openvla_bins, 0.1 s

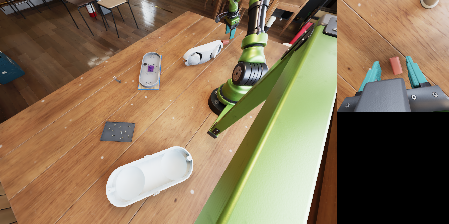R 448 -572 824, 34 35 87, 21 87 -44, 58. Camera 527, 0 -47 -88

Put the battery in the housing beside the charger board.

127 129 129 132 134 151 157
